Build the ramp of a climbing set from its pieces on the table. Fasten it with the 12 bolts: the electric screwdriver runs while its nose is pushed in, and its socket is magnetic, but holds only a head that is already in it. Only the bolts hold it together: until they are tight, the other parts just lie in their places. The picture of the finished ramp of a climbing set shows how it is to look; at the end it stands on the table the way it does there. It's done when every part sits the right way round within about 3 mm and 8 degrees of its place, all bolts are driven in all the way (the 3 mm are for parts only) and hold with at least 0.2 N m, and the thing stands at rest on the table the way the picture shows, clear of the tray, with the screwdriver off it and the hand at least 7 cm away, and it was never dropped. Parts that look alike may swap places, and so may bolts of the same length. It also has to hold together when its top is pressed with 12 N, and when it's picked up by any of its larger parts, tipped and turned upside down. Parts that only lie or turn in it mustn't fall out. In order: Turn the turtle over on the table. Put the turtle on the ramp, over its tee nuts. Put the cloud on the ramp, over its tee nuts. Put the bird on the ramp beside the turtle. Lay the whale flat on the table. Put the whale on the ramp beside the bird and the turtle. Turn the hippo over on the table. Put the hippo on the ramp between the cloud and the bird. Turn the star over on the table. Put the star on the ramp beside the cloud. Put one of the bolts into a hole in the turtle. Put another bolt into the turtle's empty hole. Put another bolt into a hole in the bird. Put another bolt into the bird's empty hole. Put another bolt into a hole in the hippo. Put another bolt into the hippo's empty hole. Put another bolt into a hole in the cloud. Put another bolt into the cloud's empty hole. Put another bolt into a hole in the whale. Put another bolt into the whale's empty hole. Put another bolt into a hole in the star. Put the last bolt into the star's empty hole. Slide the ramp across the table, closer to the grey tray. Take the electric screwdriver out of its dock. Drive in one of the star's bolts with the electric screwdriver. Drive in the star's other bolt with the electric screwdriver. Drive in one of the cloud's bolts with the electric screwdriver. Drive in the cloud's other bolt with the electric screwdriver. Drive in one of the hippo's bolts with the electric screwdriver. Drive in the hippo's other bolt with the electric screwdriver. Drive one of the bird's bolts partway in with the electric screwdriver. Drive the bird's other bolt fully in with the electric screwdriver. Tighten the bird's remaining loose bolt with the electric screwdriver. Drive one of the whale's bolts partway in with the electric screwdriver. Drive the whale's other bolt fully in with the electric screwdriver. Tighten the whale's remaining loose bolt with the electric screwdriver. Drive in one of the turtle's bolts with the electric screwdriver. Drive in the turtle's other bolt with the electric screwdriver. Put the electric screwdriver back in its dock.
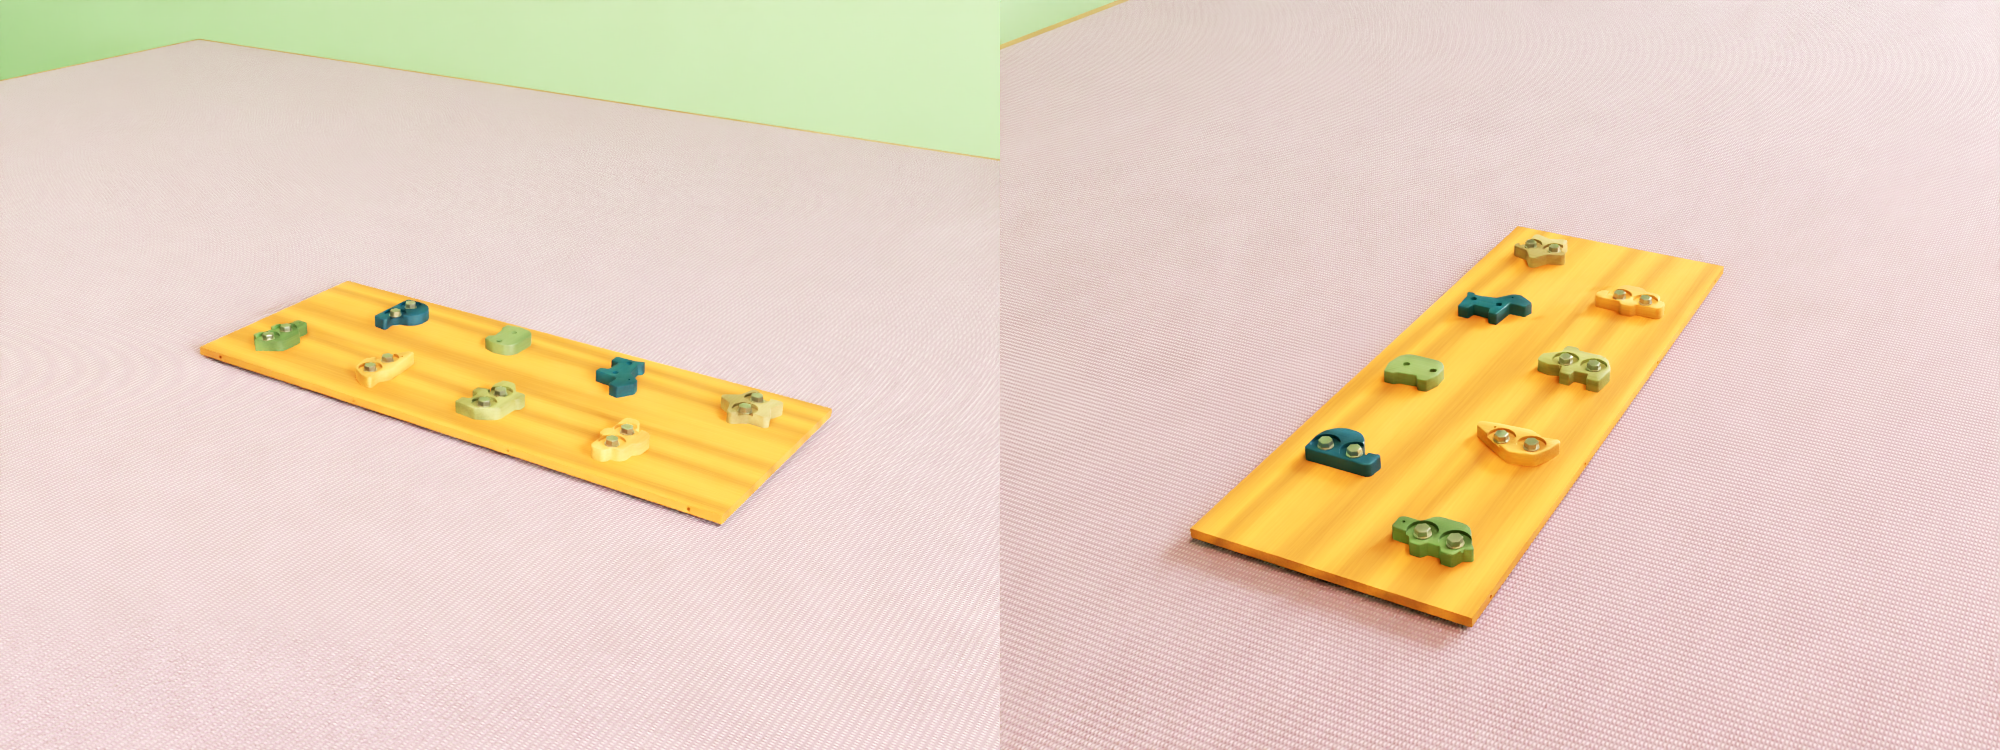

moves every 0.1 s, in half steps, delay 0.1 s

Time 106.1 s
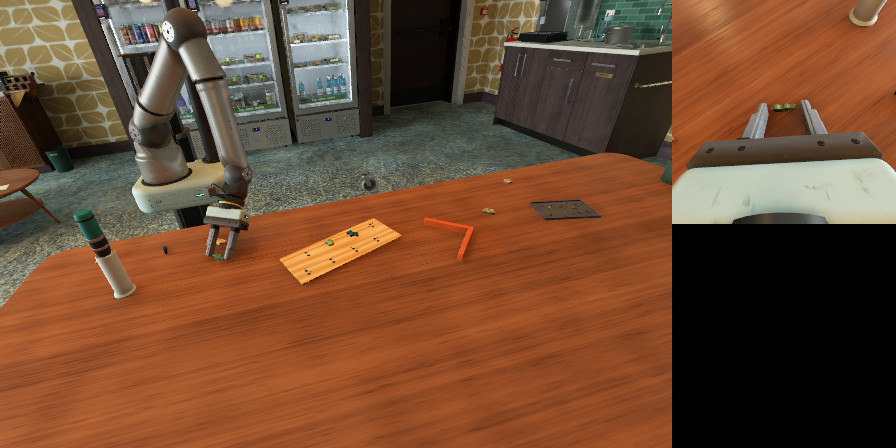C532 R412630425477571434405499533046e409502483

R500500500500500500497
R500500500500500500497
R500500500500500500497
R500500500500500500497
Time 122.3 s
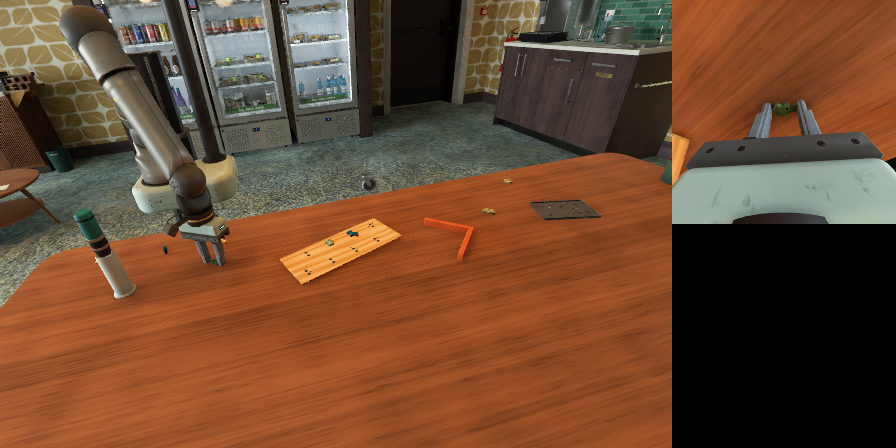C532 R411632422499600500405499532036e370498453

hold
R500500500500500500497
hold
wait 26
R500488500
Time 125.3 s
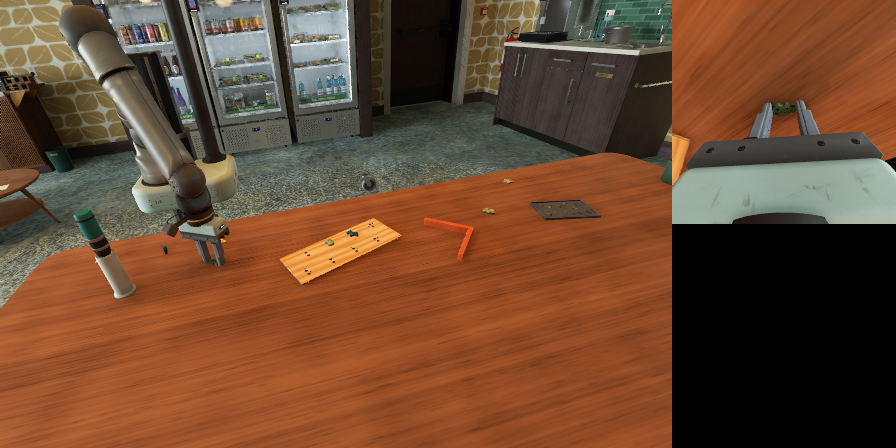C532 R411632422499600500405499532034e370498453

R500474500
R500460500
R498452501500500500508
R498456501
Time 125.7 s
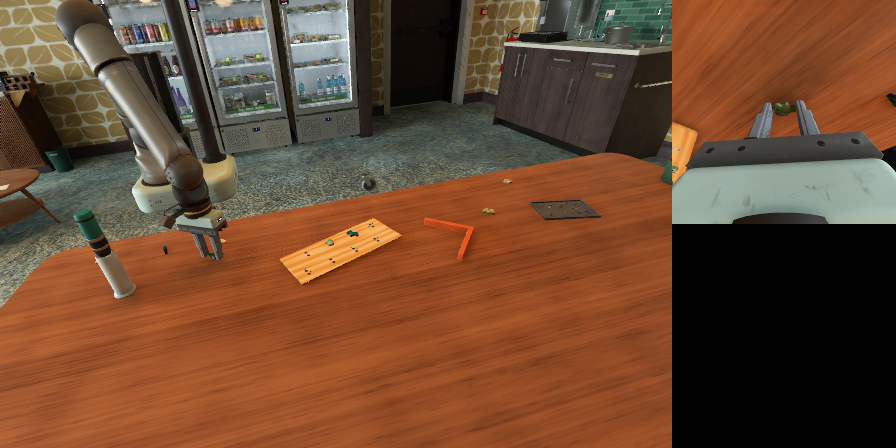C532 R411625422500600500405500532035e368495456

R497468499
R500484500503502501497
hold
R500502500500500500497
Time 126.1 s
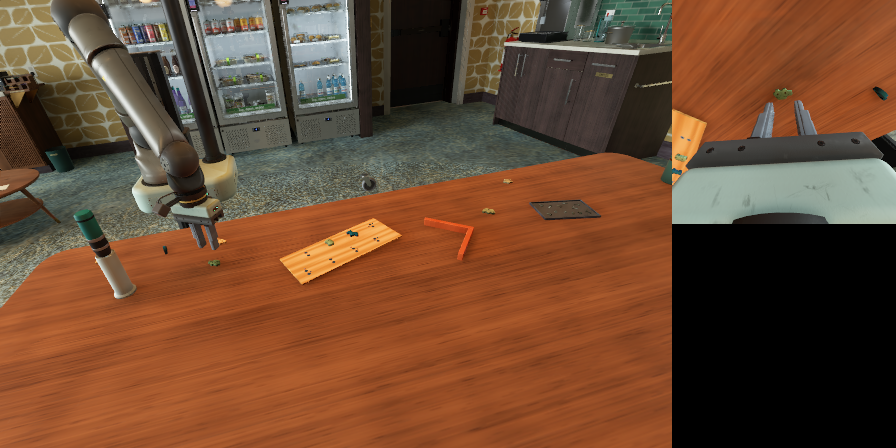C532 R411619423499600501405499532029e365492459

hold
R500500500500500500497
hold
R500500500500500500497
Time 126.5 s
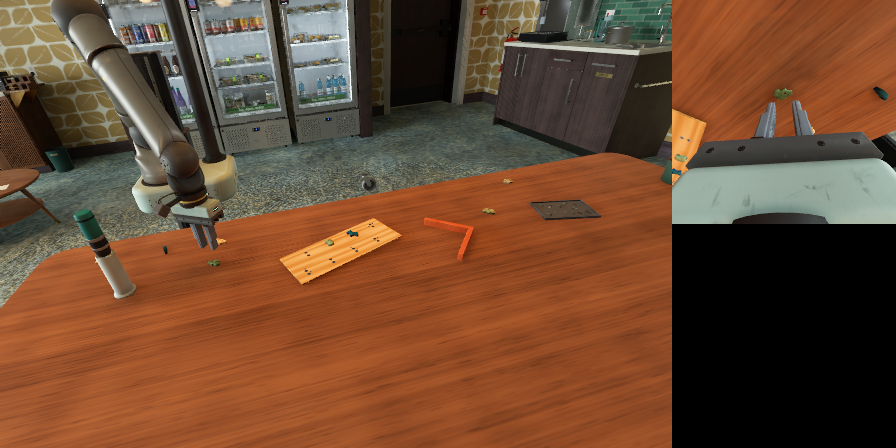C532 R411619422499600501405499532023e365492459

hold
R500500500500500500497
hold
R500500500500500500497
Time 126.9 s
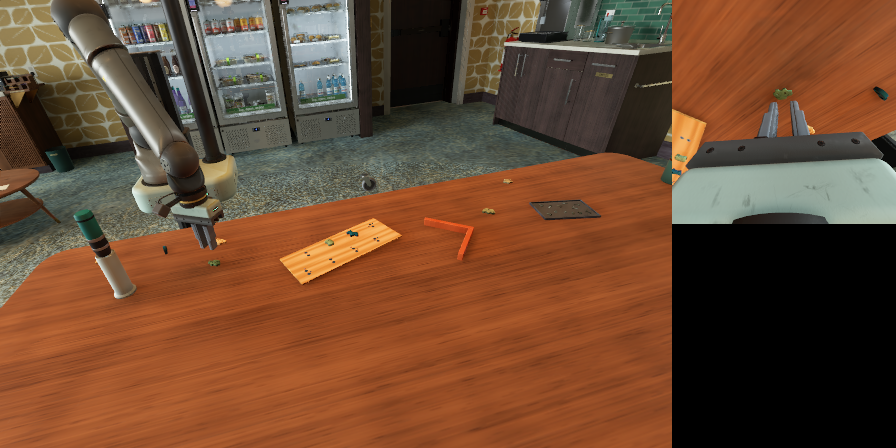C532 R411619423499600501405499532017e365492459

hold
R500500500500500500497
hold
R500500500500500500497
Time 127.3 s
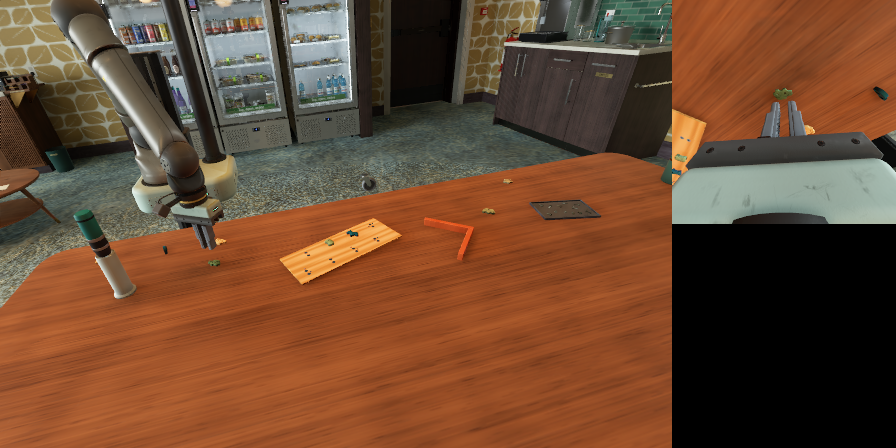C532 R411619423499600501405499532011e365492459

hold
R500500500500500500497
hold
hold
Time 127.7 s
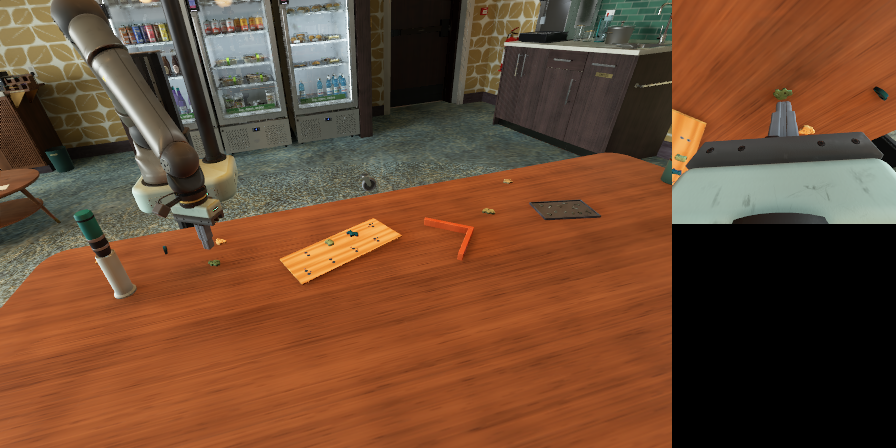C532 R411619423499600501405499532000e365492459

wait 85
R500500500500500500540
R500500500500500500540
R500500500500500500540
R500500500500500500511
hold
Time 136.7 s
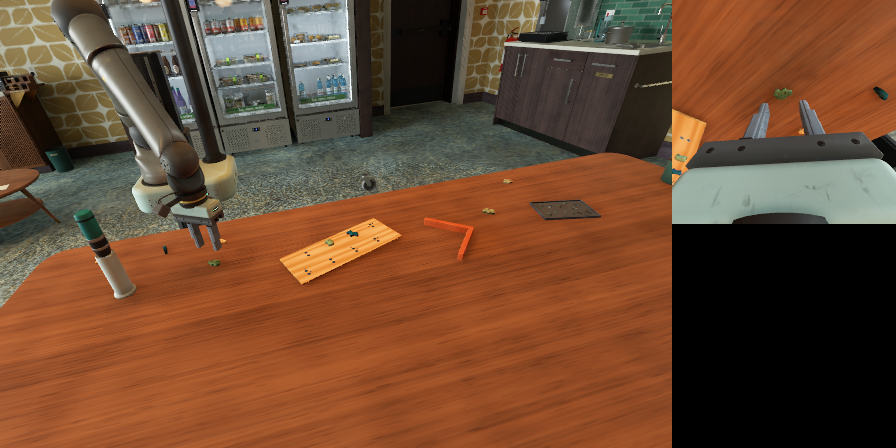C532 R411619423499600501405499532043e365492459

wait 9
R500502500
R501518497500494500500
R499536494500490500500
R499548494500490500500
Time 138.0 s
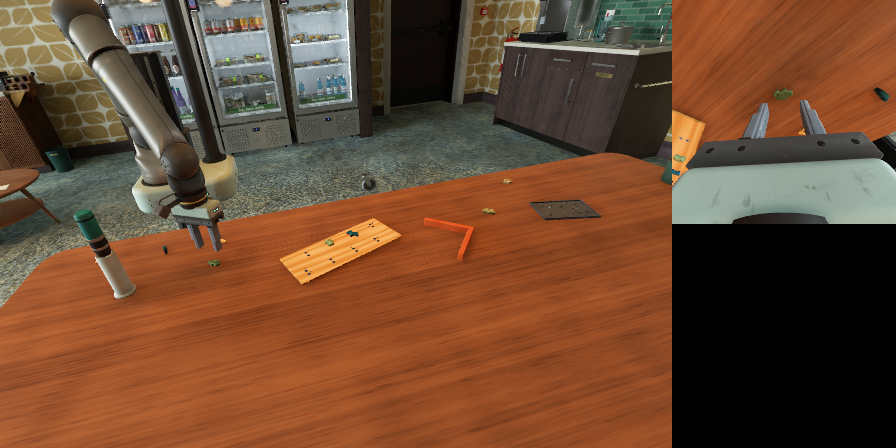C532 R411621422499600501405499530045e365493458

R501552497500492500500
R502540499
R499522498499498498500
R500510500
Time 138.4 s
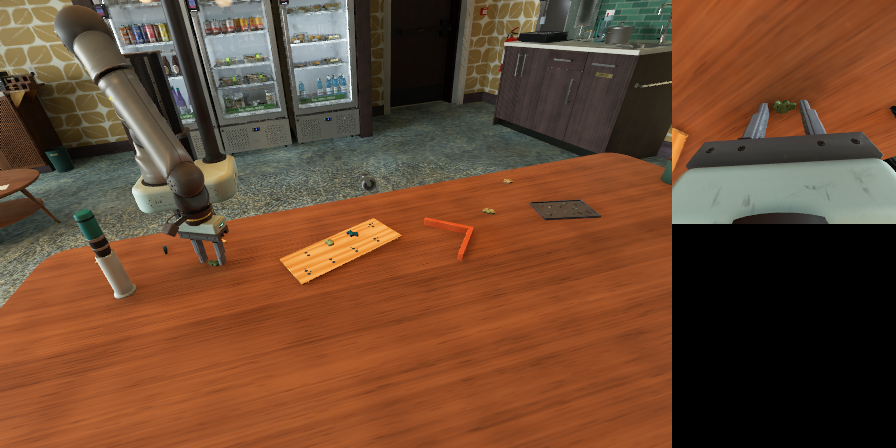C532 R411631421499600501403499525045e368499452

R500508500500500500500
hold
hold
hold
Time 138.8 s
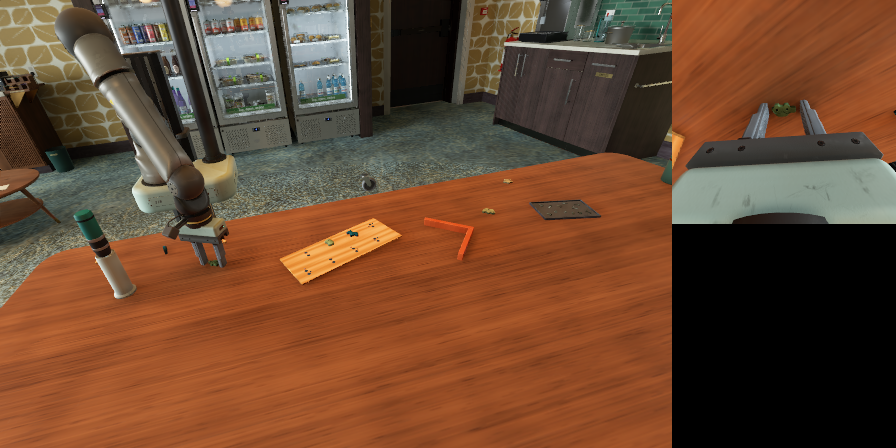C532 R411632421500600501403500525045e368499451

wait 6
R501502502
R501500502500500500497
hold
R500500500500500500497
hold
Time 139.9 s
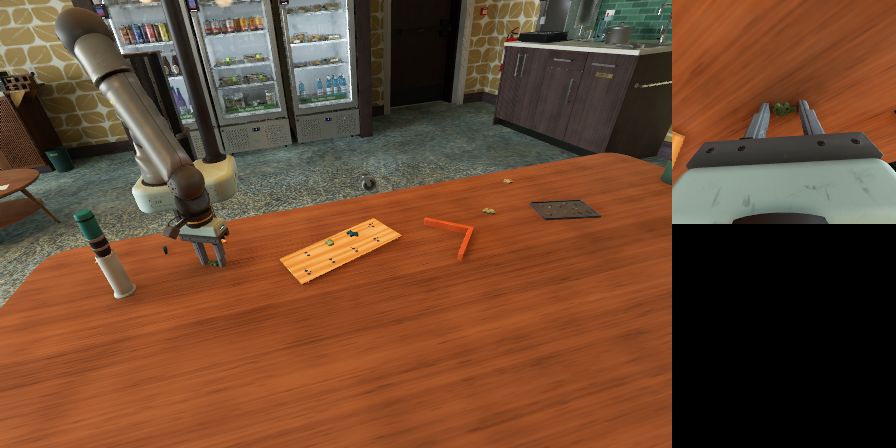C532 R411632421500600501403499525042e368499452

R500500500500500500497
hold
R500500500500500500497
hold
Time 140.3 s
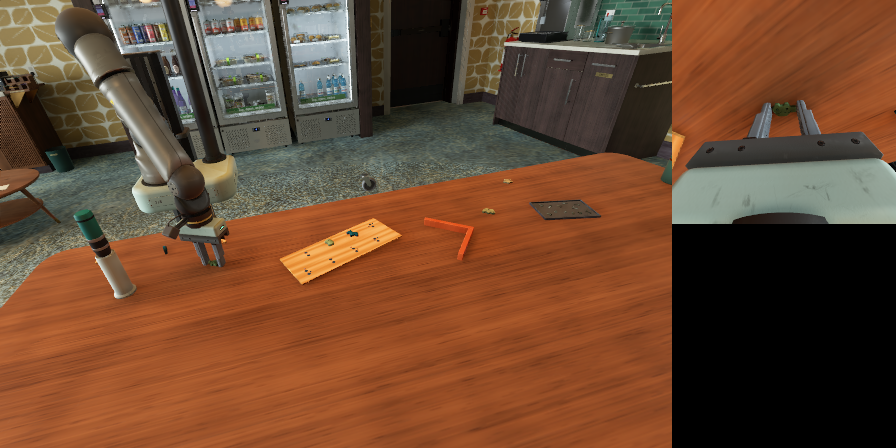C532 R411632421500600501403500525036e368499452

R500500500500500500497
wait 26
R500490500
R500476500
R500460500
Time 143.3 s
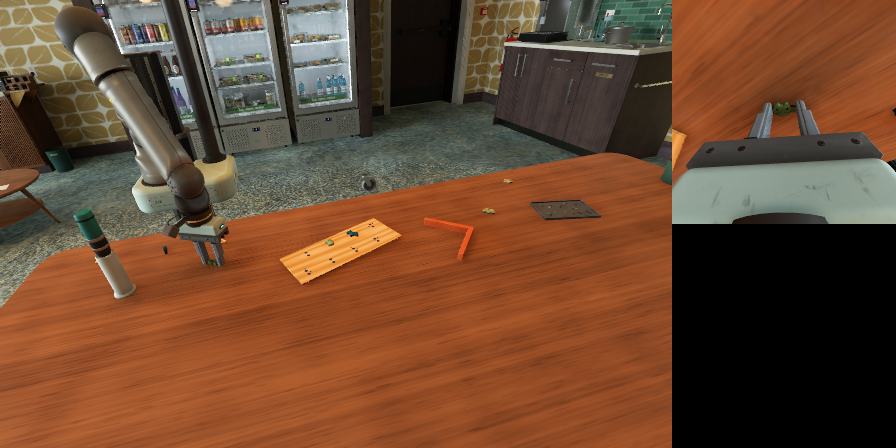C532 R411631421500600501403500525034e368499452

R500450500
R500454500
R499466498
R501480497
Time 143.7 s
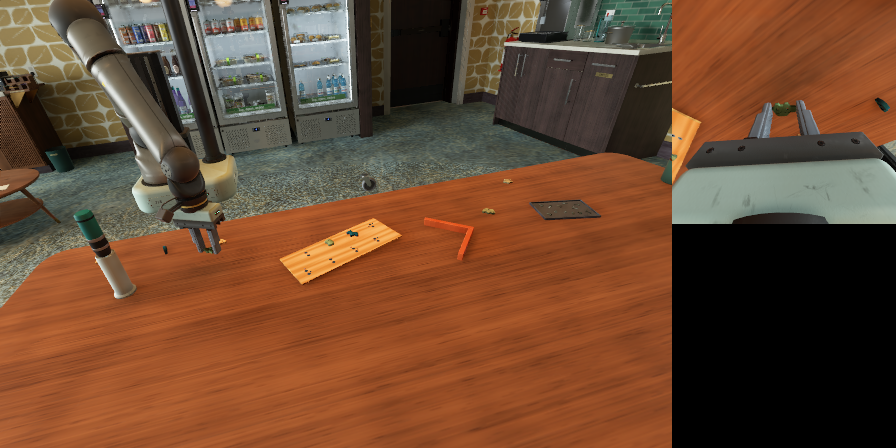C532 R411621421500600500403500525034e364494457

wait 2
R498500501
hold
R500500500
hold
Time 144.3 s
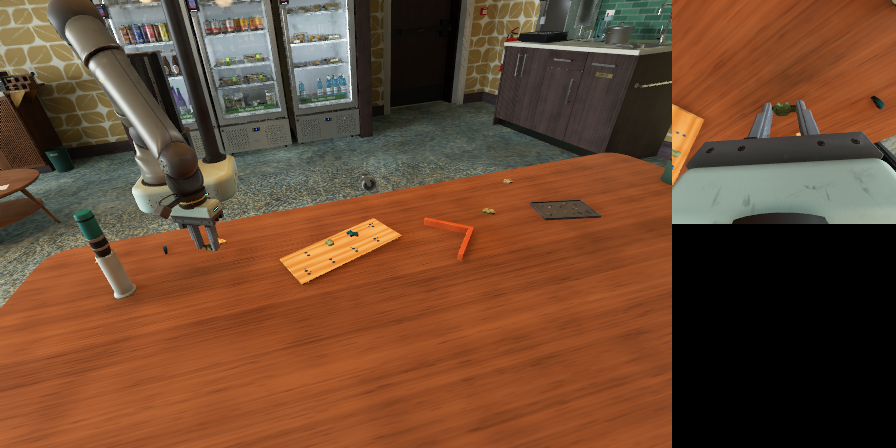C532 R411619421500600501403500525034e363492458

hold
B500501500
B500507500
B500517500
B500527500
B500536500
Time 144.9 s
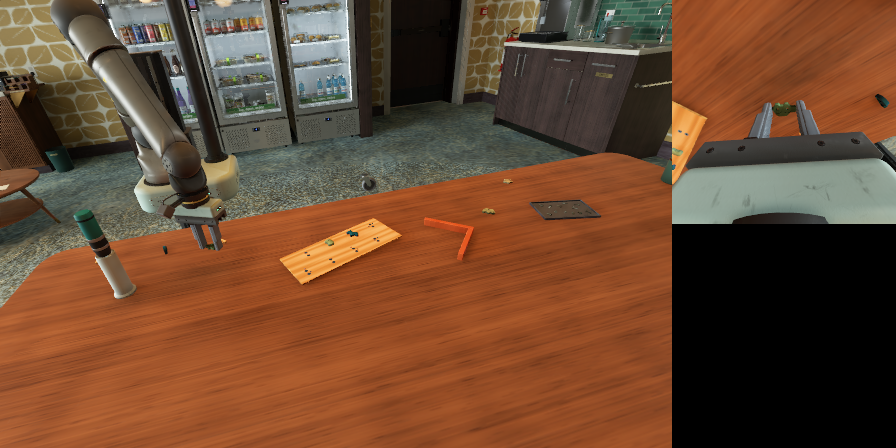C532 R414619422500600501403500525034e366492458

B499544501
B499552501
B500558501
B500562500
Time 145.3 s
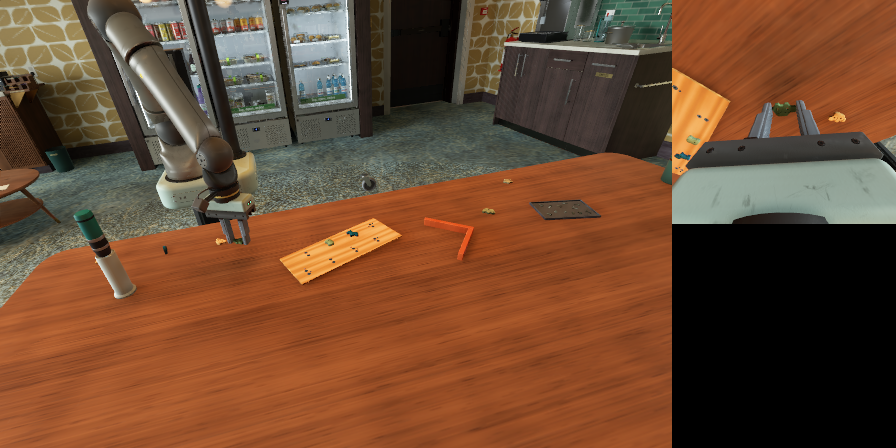C532 R432619426500600501403500524034e385492463

B499565500
B499567501
B500567501
B499566500
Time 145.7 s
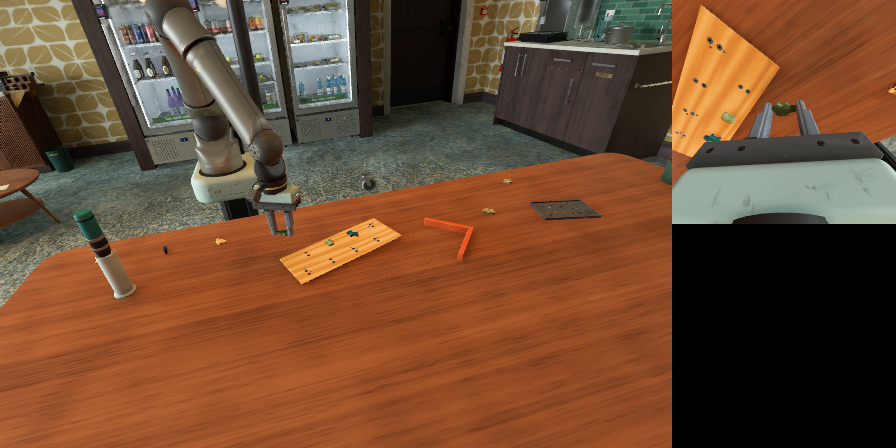C532 R460619433500600501403500524034e413492469

B499563500
B500559501
B500554501
B500548500
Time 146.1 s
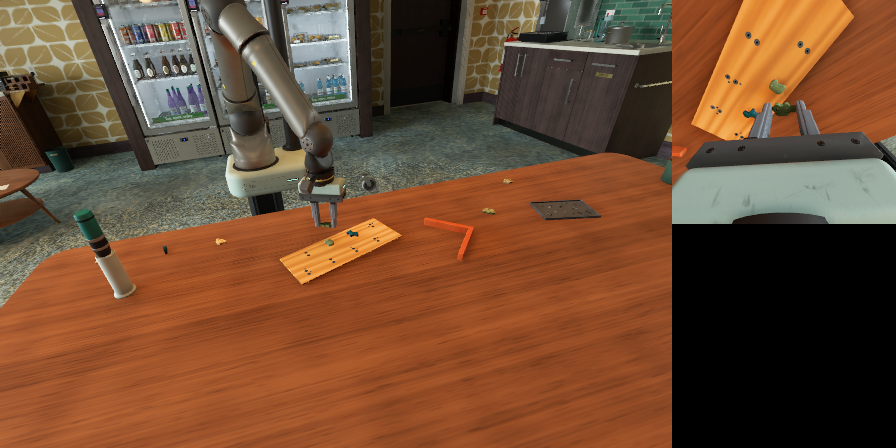C532 R488619439500600501403499524034e440492476

B499540500
B499531500
B500522501
B500513500
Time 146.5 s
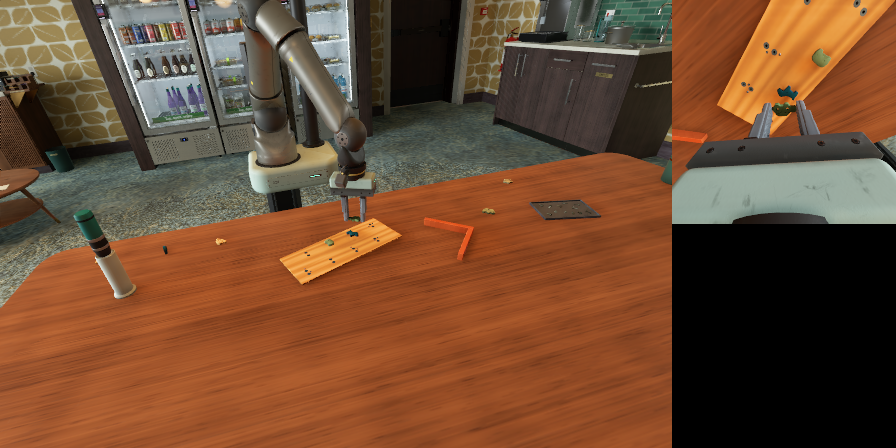C532 R506619444499600500403499524034e458492480

hold
hold
hold
hold
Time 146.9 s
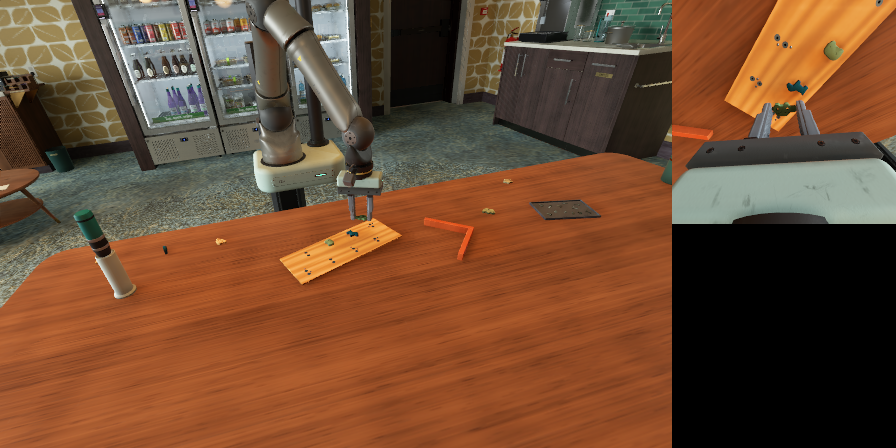C532 R509619445500600501403499524034e461492481

hold
hold
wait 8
R494500494500504500500
R483500482500510500500
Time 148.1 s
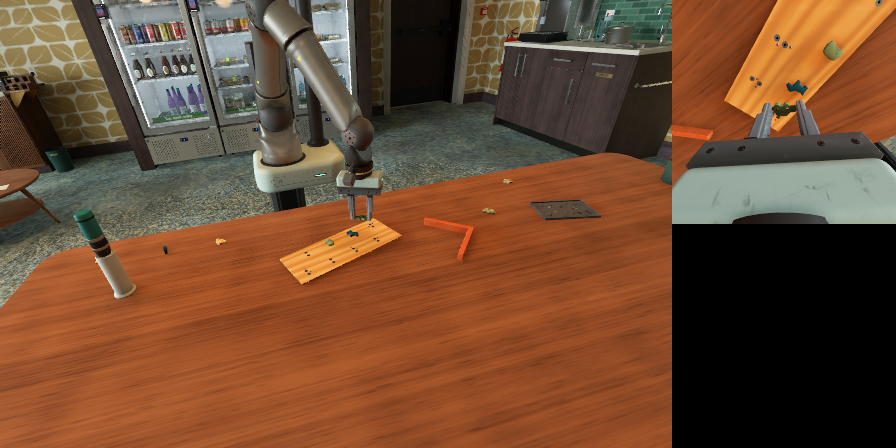C532 R509619445500600501403499524034e461492481

R468498465500520500500
R456496449500532500500
R448496438500538500500
R440498433500540500500
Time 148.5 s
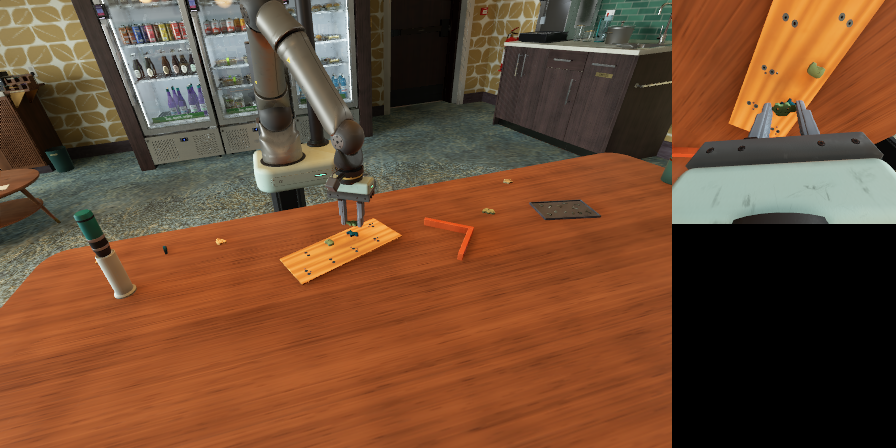C532 R501619436500600501409499542034e458493479

R438498429500540500500
R437496428500540500500
R439496427500538500500
R438498429500538500500
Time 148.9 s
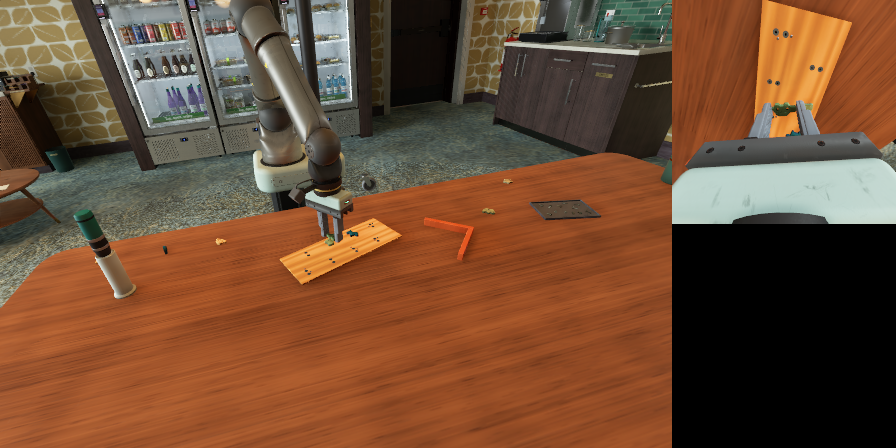C532 R487618420500600501426499568034e453496475

R447506441498532501500
R458522455498524501500
R476534470500514500500
R486538485500506500500
